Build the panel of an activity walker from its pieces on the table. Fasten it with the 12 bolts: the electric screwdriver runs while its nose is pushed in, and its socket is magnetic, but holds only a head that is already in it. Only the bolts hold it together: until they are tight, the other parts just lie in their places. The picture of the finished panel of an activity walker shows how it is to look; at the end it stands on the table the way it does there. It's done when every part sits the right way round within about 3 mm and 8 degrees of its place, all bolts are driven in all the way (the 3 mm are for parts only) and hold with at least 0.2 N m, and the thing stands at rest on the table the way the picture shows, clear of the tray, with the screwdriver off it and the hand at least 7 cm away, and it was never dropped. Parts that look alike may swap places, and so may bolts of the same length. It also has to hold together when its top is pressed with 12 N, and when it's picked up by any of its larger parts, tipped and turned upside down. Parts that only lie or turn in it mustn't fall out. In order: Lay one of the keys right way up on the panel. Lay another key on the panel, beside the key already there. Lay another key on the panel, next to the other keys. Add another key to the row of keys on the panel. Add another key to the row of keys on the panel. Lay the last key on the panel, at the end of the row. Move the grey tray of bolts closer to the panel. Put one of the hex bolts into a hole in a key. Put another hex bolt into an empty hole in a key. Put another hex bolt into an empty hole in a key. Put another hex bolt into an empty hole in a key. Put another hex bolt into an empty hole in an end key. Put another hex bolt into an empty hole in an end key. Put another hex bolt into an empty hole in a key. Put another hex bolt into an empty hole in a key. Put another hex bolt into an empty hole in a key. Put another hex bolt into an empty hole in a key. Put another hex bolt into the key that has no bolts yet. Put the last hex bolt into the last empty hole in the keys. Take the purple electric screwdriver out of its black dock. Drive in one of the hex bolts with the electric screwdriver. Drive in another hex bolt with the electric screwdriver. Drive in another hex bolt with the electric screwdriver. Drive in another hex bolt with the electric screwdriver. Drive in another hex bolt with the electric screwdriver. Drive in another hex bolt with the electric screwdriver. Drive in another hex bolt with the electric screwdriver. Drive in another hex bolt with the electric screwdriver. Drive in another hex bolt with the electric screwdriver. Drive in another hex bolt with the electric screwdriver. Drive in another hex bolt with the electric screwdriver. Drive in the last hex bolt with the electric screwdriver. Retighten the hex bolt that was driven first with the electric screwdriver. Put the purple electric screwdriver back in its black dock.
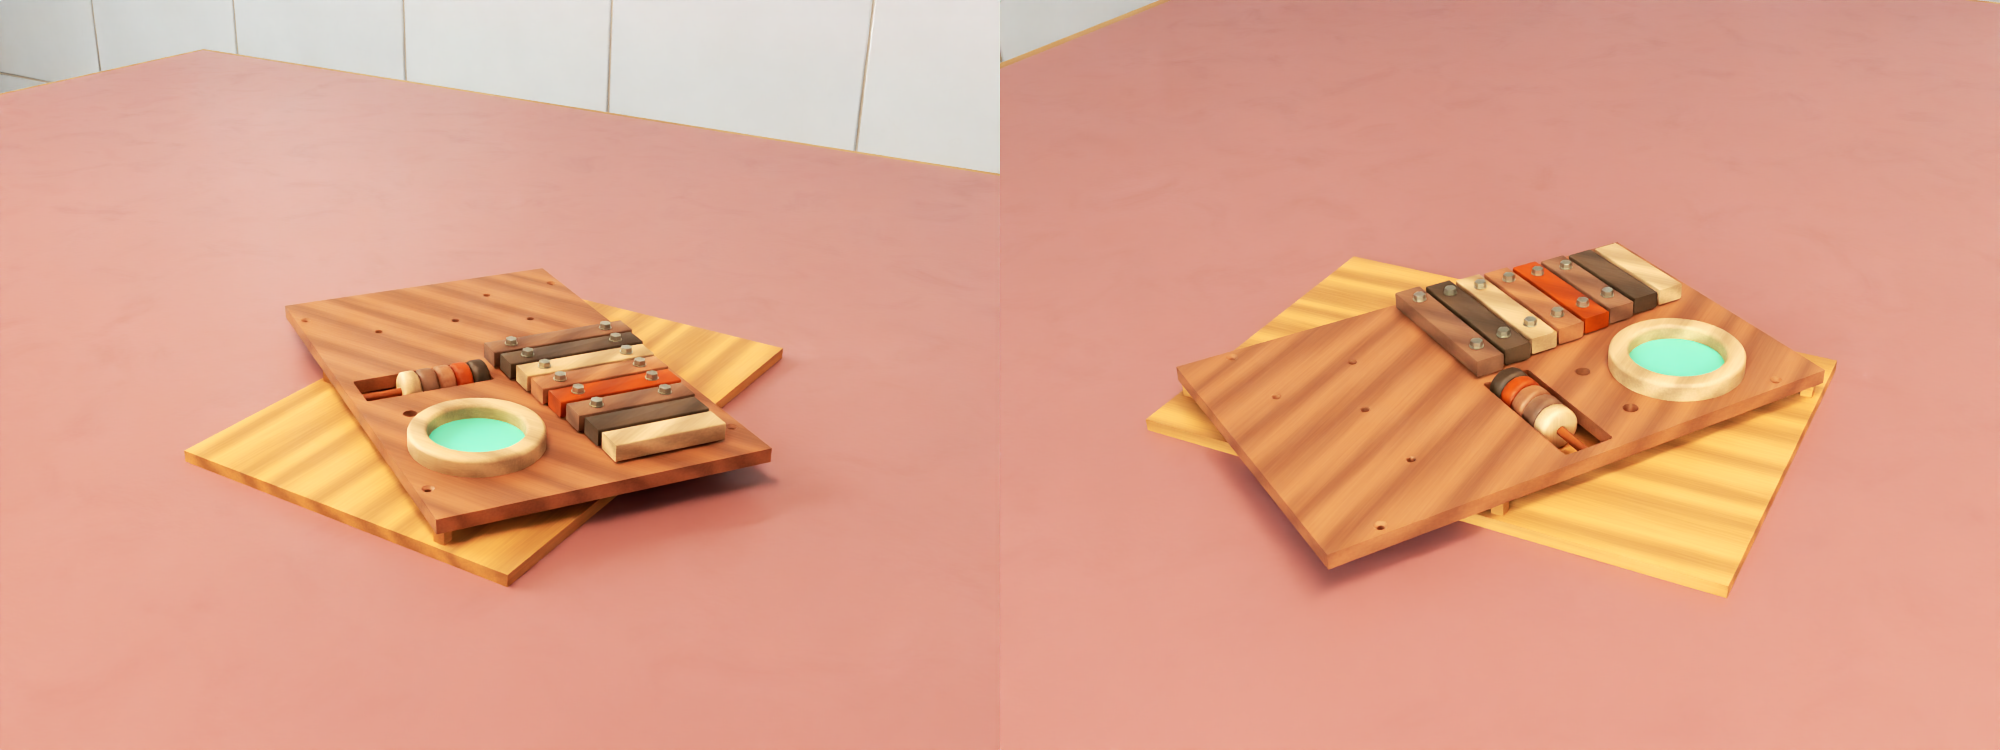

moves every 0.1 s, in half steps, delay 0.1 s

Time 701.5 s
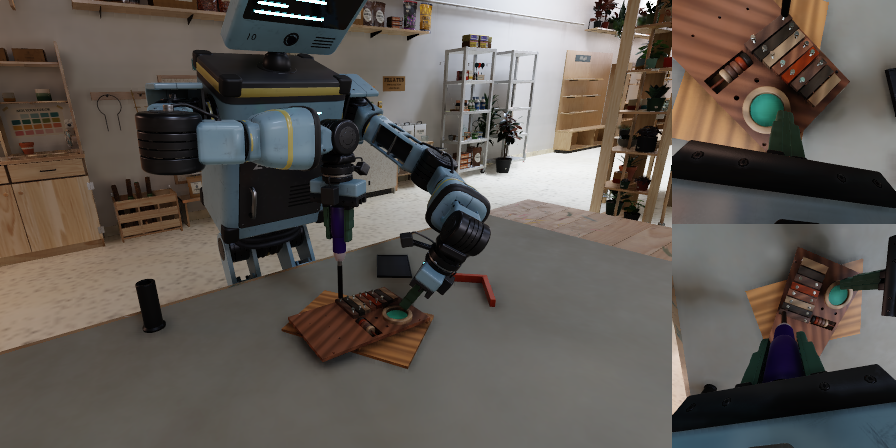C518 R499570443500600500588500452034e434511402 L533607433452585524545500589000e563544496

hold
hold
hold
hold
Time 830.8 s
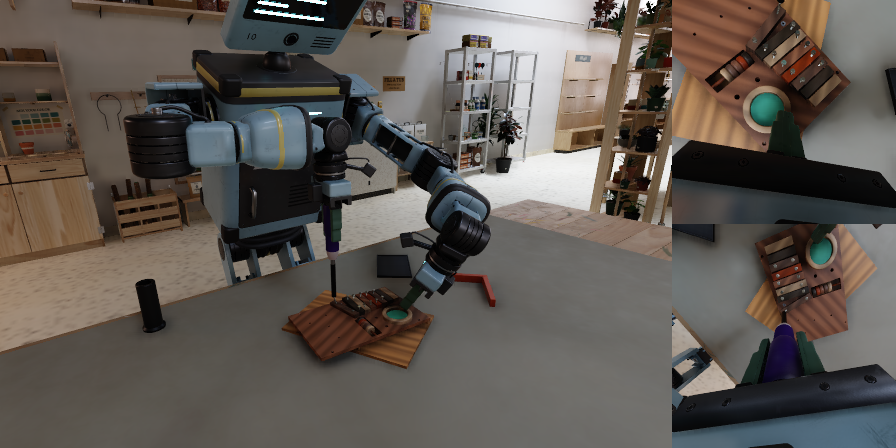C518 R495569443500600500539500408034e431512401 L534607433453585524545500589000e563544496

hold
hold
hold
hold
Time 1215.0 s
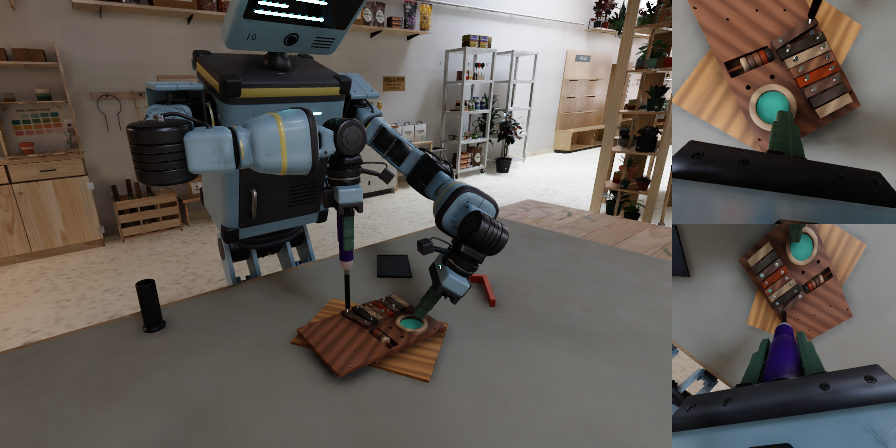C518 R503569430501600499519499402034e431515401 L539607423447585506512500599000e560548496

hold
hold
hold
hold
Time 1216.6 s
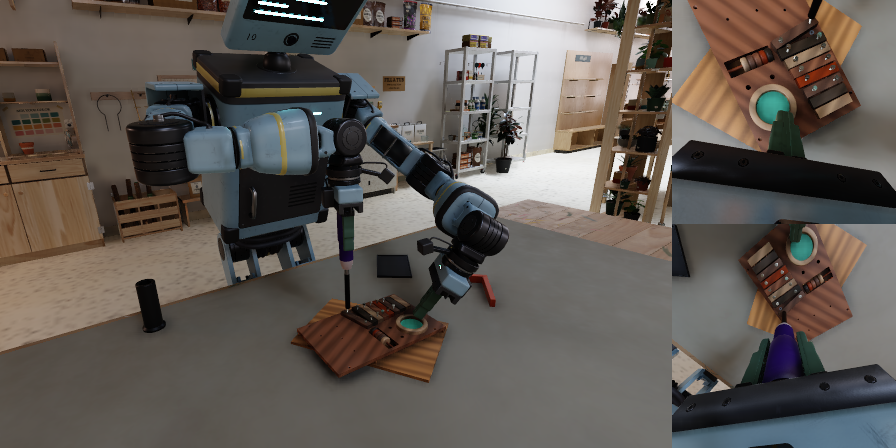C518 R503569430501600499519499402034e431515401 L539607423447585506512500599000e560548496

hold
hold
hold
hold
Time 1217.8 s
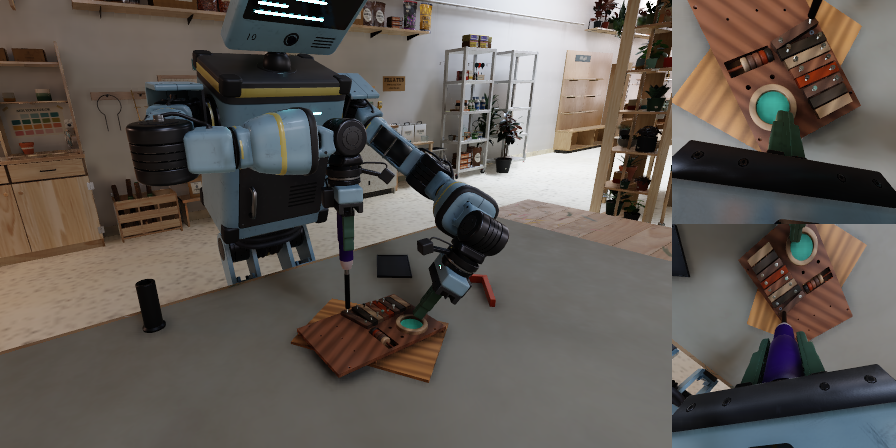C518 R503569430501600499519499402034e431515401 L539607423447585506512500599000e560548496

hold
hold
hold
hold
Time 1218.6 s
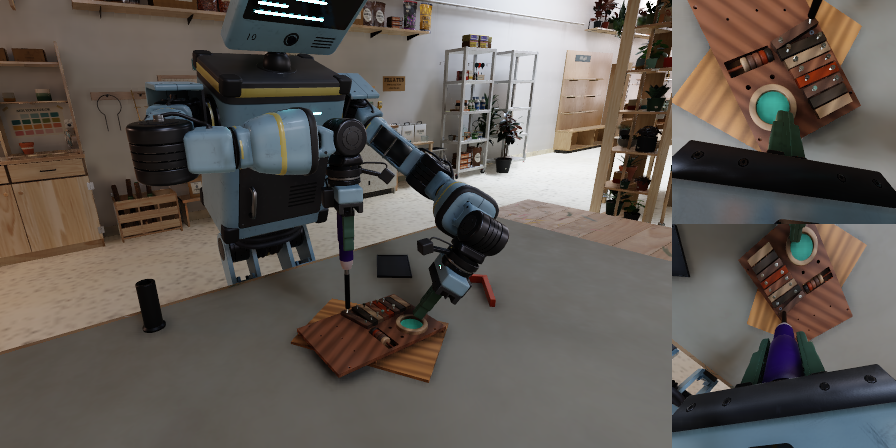C518 R503569430501600499519499402034e431515401 L539607423447585506512500599000e560548496

hold
hold
hold
hold
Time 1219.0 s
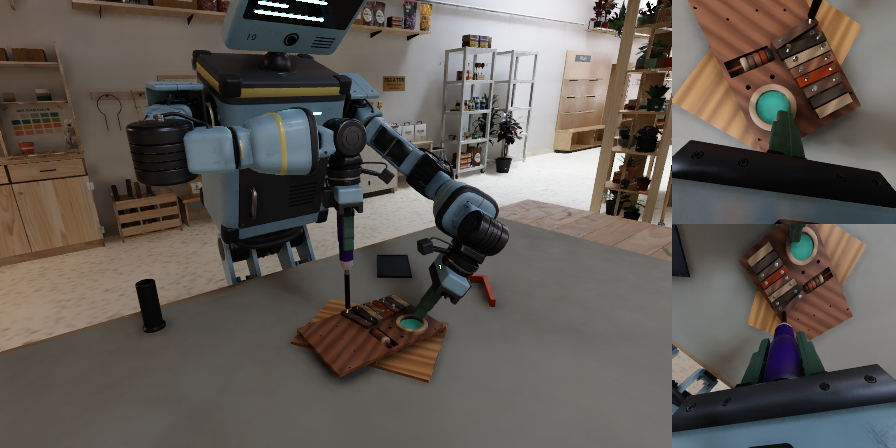C518 R503569430501600499519499402034e431515401 L539607423447585506512500599000e560548496

hold
hold
hold
hold
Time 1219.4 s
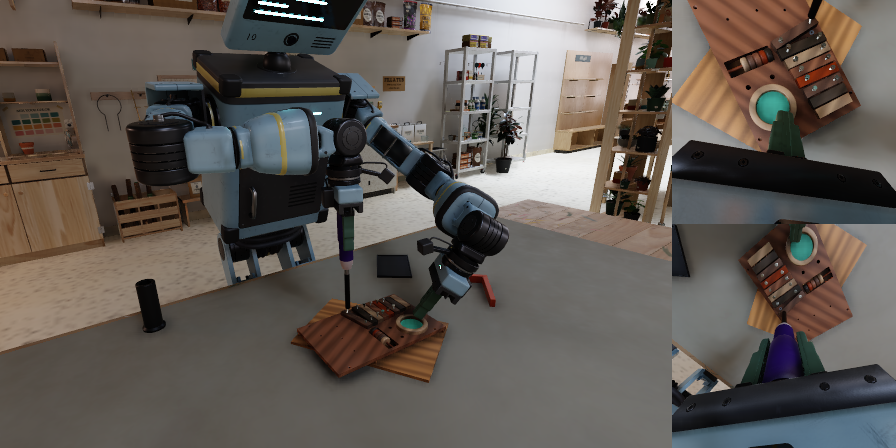C518 R503569430501600499519499402034e431515401 L539607423447585506512500599000e560548496

hold
hold
hold
hold
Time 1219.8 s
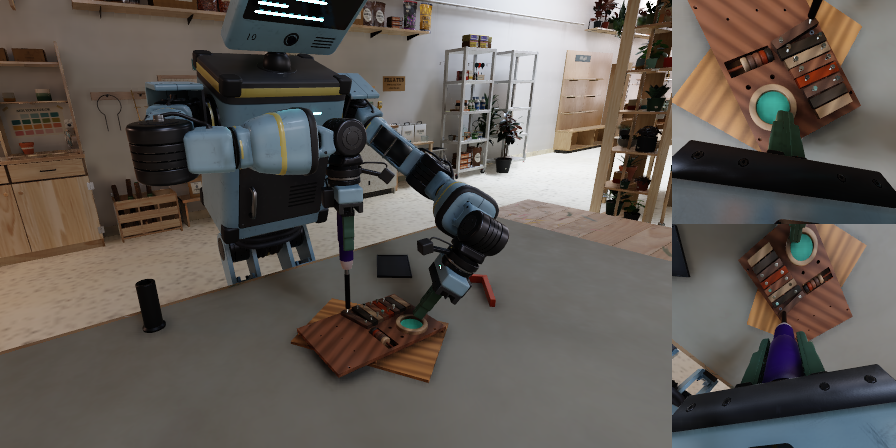C518 R503569430501600499519499402034e431515401 L539607423447585506512500599000e560548495

hold
hold
hold
hold
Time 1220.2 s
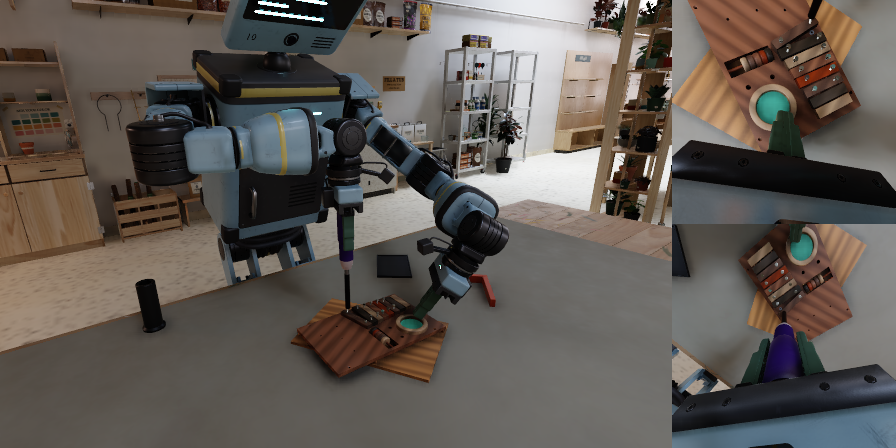C518 R503569430501600499519499402034e431515401 L539607423447585506512500599000e560548495

hold
hold
hold
hold
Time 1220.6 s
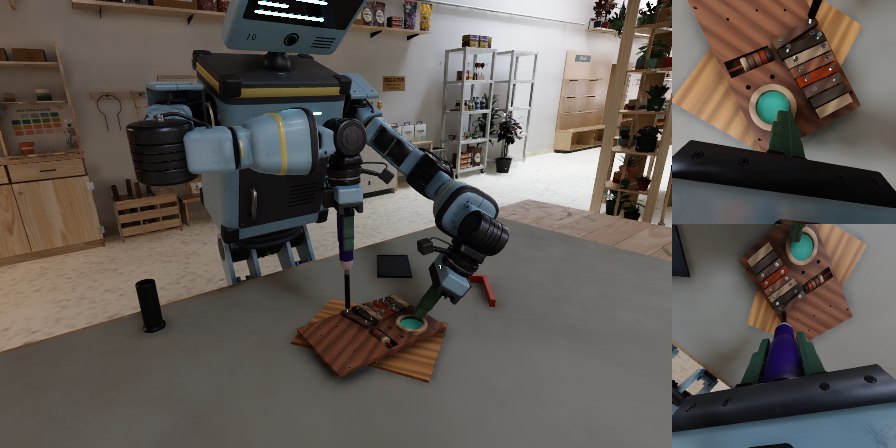C518 R503569430501600499519499402034e431515401 L539607423447585506512500599000e560548496

hold
hold
hold
hold
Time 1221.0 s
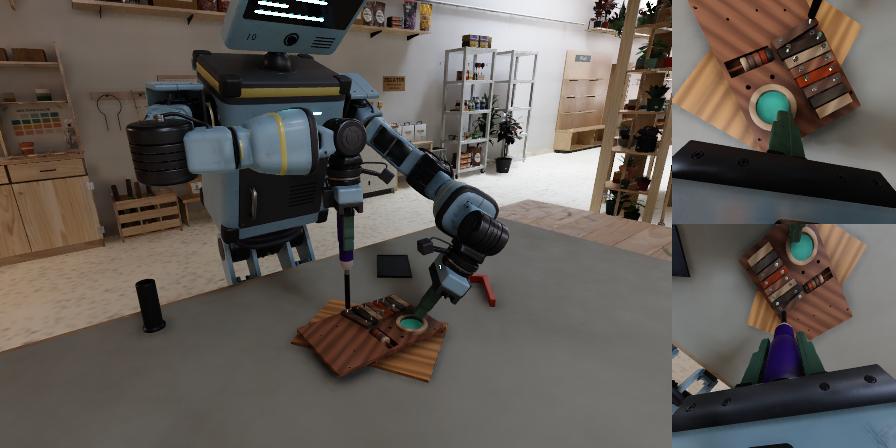C518 R503569430501600499519499402034e431515401 L539607423447585506512500599000e560548496

hold
hold
hold
hold
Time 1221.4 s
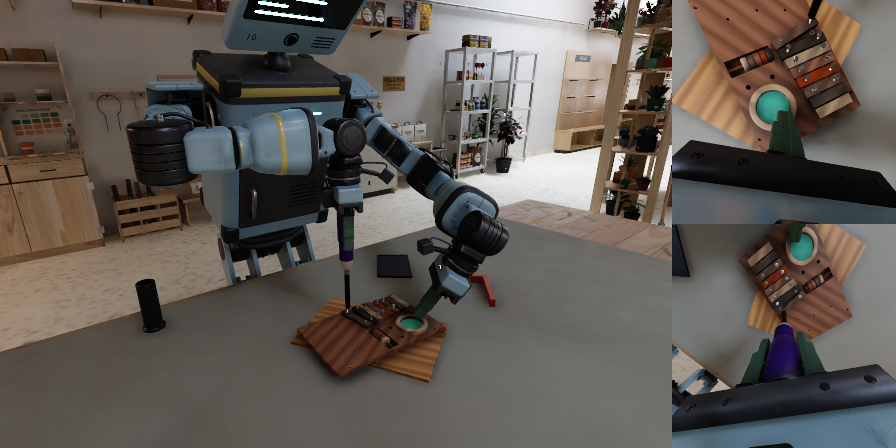C518 R503569430501600499519499402034e431515401 L539607423447585506512500599000e560548496

hold
hold
hold
hold
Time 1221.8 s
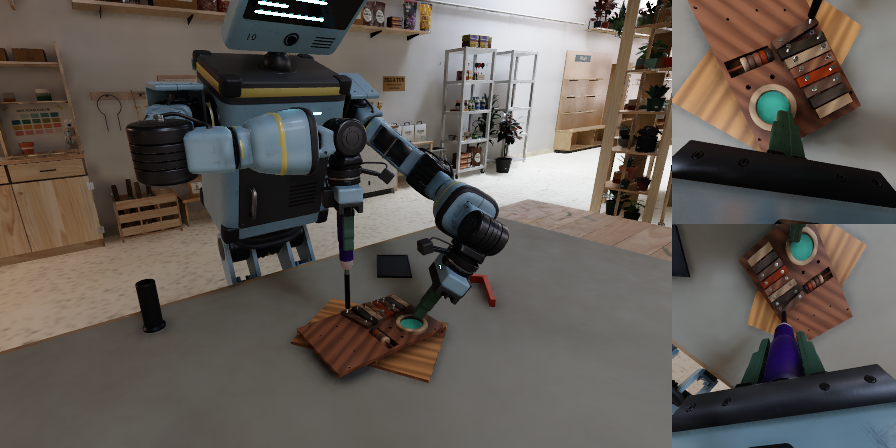C518 R503569430501600499519499402034e431515401 L539607423447585506512500599000e560548496

hold
hold
hold
hold
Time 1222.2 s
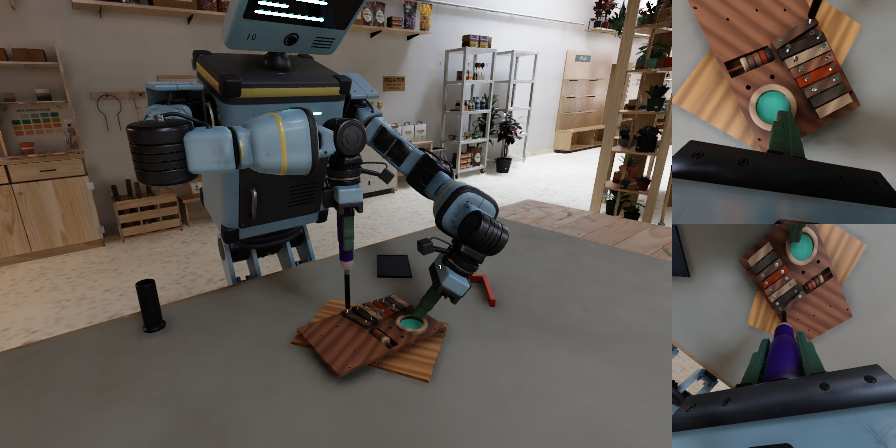C518 R503569430501600499519499402034e431515401 L539607423447585506512500599000e560548496

hold
hold
hold
hold
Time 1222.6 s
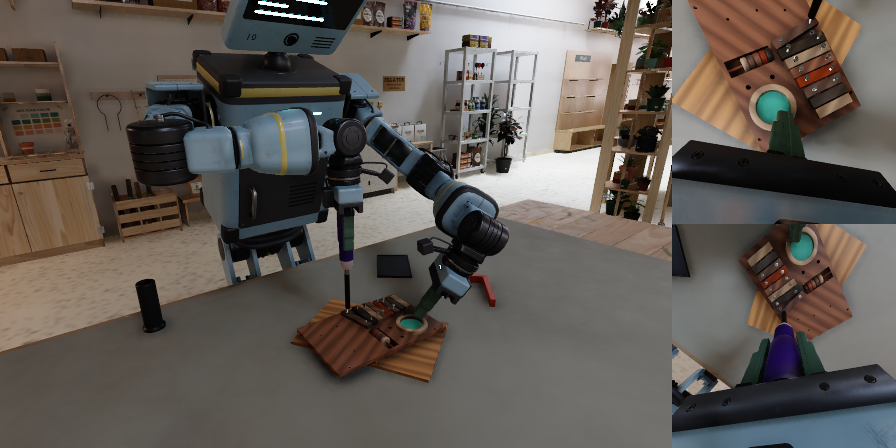C518 R503569430501600499519499402034e431515401 L539607423447585506512500599000e560548496

hold
hold
hold
hold
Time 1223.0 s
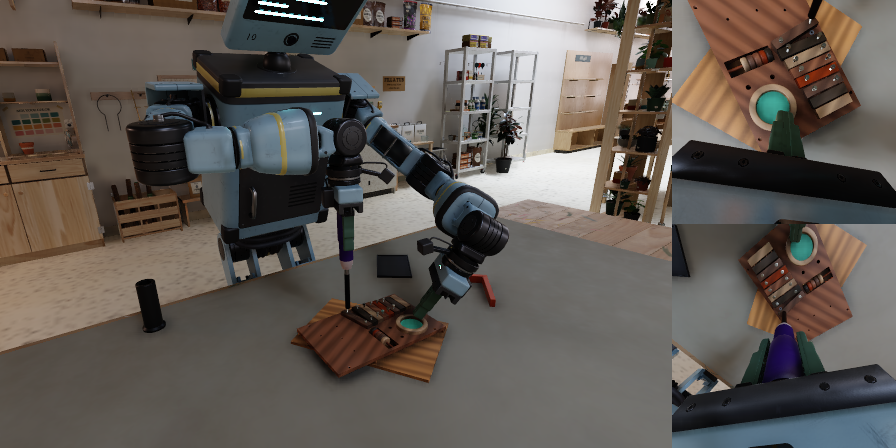C518 R503569430501600499519499402034e431515401 L539607423447585506512500599000e560548496

hold
hold
hold
hold
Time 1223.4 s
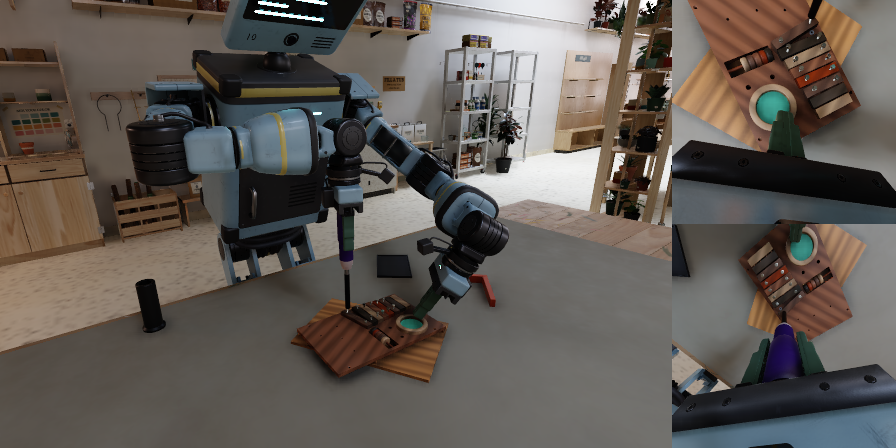C518 R503569430501600499519499402034e431515401 L539607423447585506512500599000e560548496

hold
R500500500
R497502500
R497504500
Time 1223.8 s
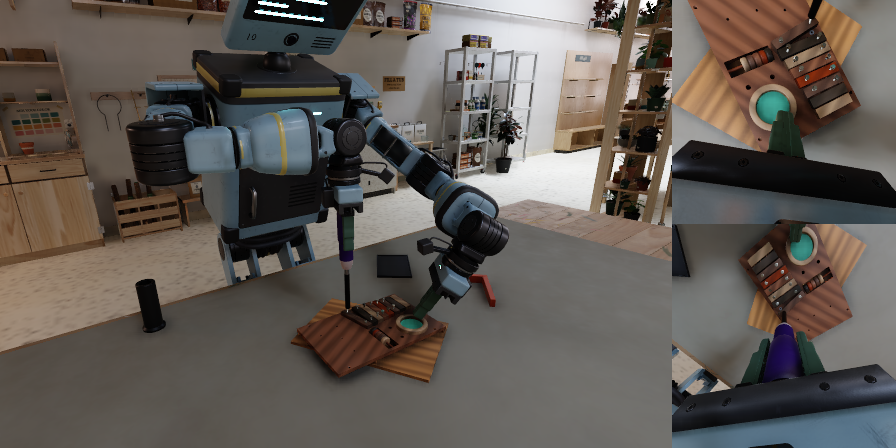C518 R503569431501600499519499402034e431515401 L539607423447585506512500599000e560548496

R498504501
hold
R500502500
R503502498501500502500
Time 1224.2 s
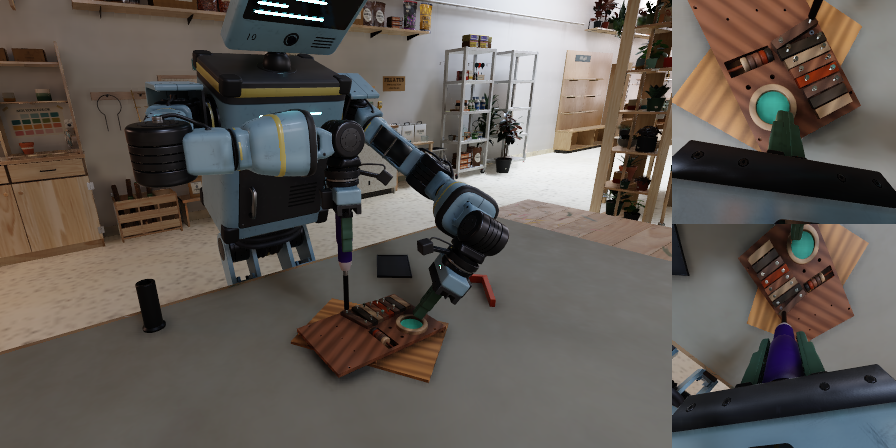C518 R502570431501600499519499402034e431515401 L539607423447585506512500599000e560548496

R505500493504500505500
R508498491507500505500
R508498491507500505500
R507500492505500503500
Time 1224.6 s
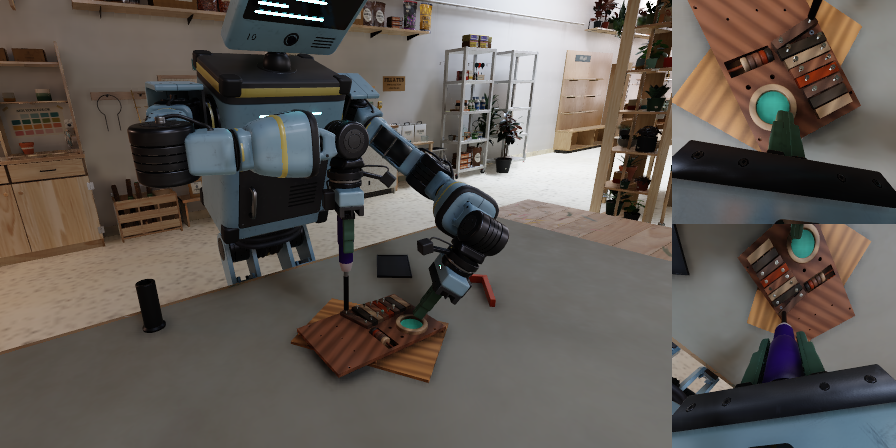C518 R503570430498600503519503402034e432516402 L539607423447585506512500599000e560548496

R507500492505500503500
R508500491505500506500
R508500491505500506500
R508500494505500503500
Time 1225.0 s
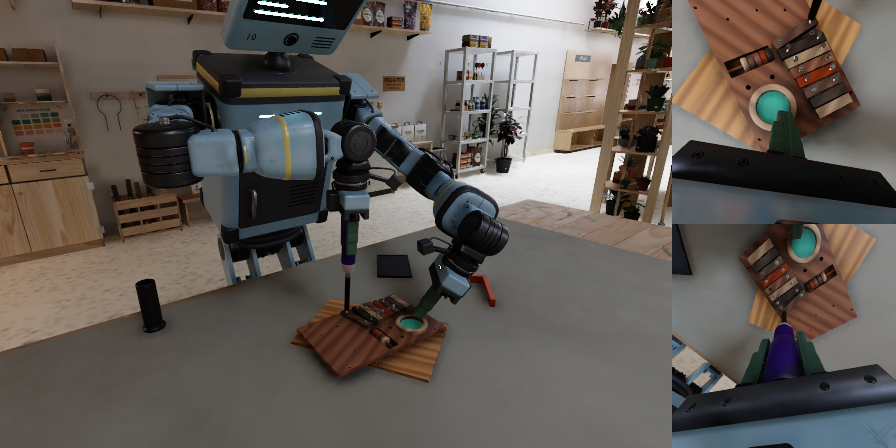C518 R504571428495600506519507402034e434516402 L539607423447585506512500599000e560548496

R507500492505500503500
R508500491505500506500
R509500493505500506500
R507500492507500505500
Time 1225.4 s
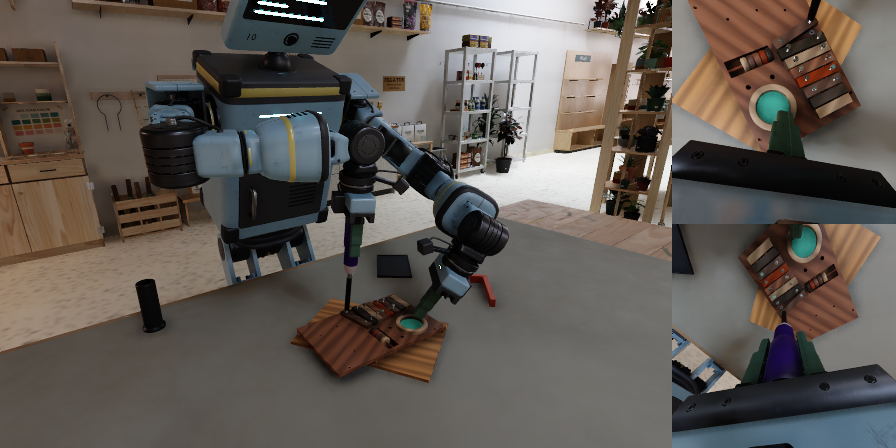C518 R506571427491599510518511402034e436516403 L539607423447585506512500599000e560548496

R507500492507500505500
R508502491507500505500
R508502491507500505500
R507502492507500505500
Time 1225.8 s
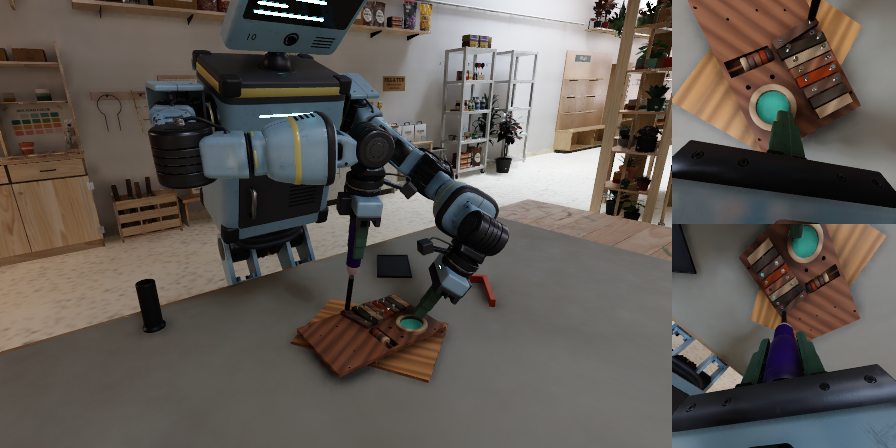C518 R507571425487598515518517403034e439517404 L539607423447585506512500599000e560548495

R507502492504500505500
R507502492504500505500
R508502491507500505500
R508502491507500505500
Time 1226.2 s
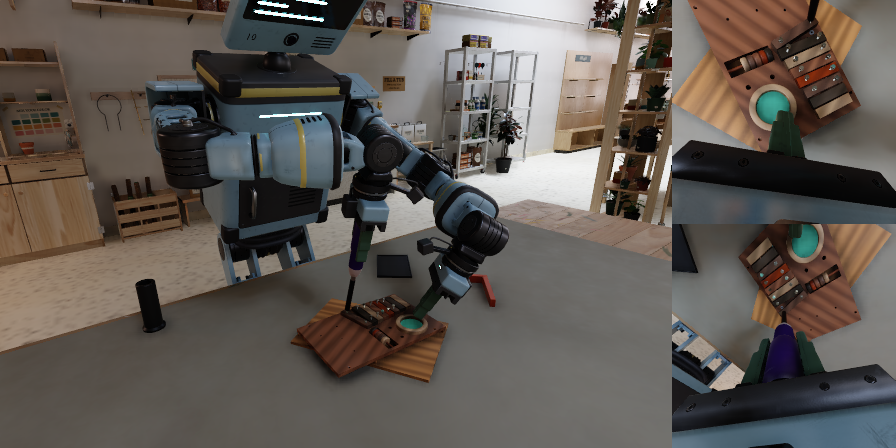C518 R509572424483597518517521404034e441517405 L539607423447585506512500599000e560548495

R507502492504500505500
R507502492504500505500
R508502491507500505500
R508502491507500505500
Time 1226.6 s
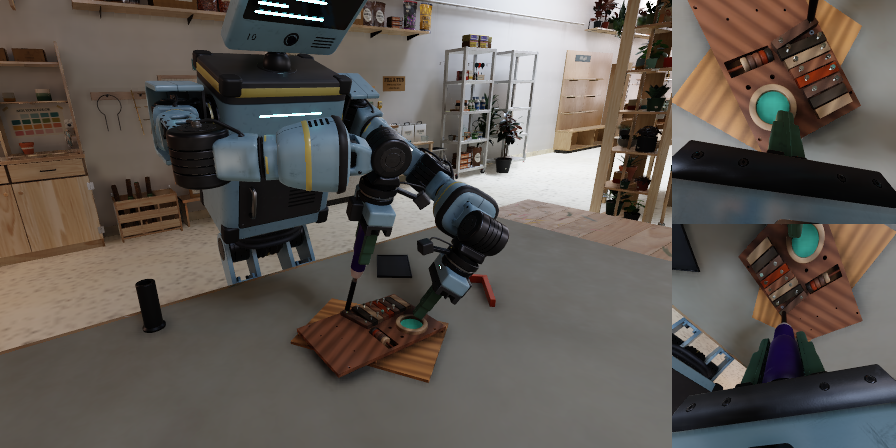C518 R510572422479595523516526405034e445518407 L539607423447585506512500599000e560548495

R507502492505500503500
R507504492504500505500
R508504491504500505500
R509502493504500505500
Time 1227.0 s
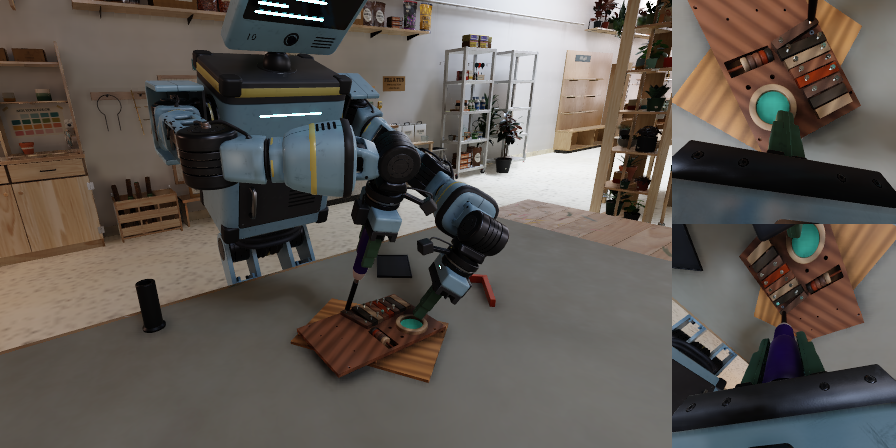C518 R511573421476593527515531406034e448518409 L539607423447585506512500599000e560548495

R507502492505500503500
hold
hold
R502498499
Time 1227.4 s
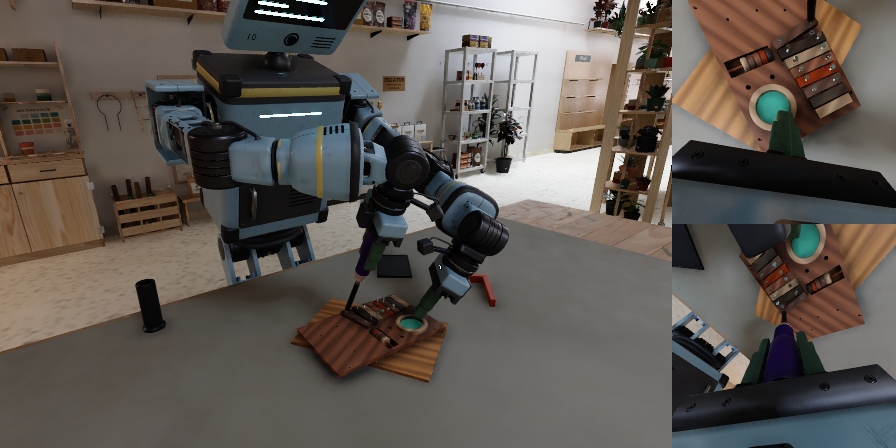C518 R512573420473592529514534407034e450519411 L539607423447584506512500599000e560548495

R502496499
hold
hold
hold
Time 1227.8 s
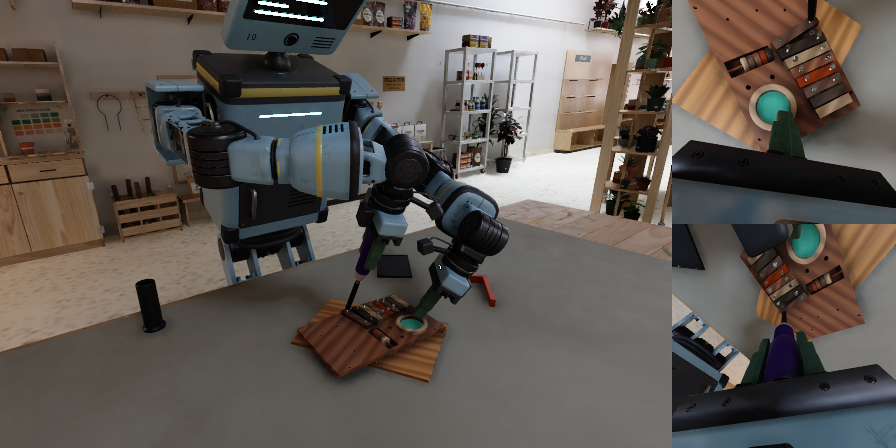C518 R512573420474592529514534407034e450518410 L539607423447585506512500599000e560548495

hold
hold
hold
hold
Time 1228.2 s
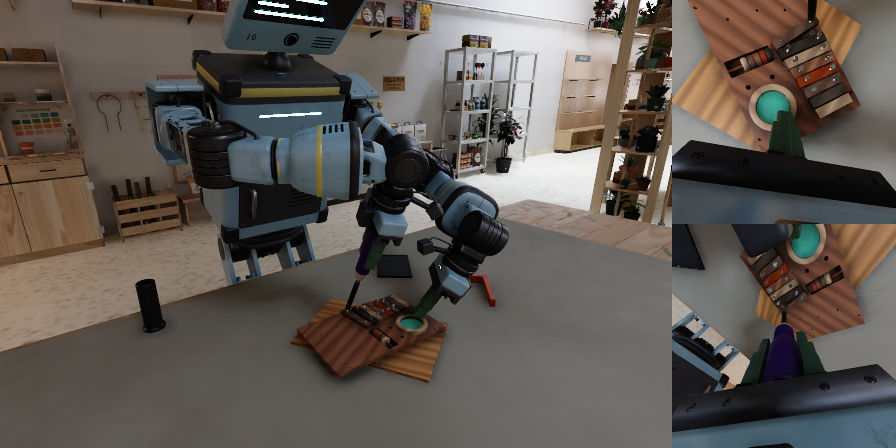C518 R512573420474592529514534407034e450518410 L539607423447585506512500599000e560548495

hold
hold
hold
hold
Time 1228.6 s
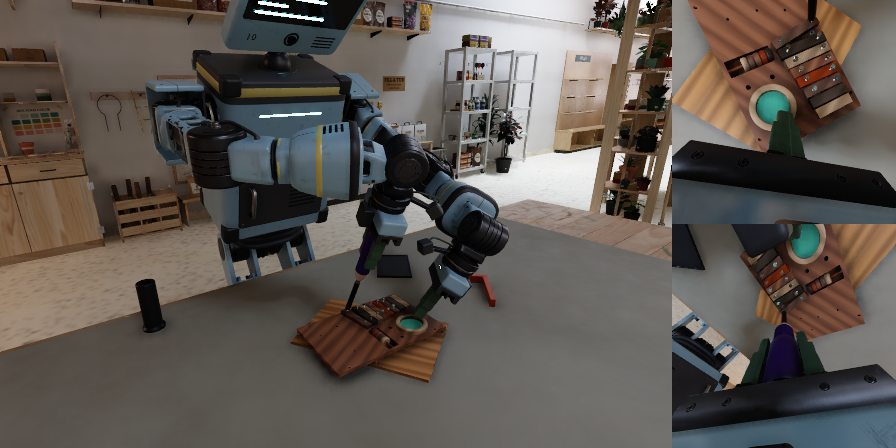C518 R512573420474592529514534407034e450519410 L539607423447585506512500599000e560548495

hold
R502500499
hold
hold
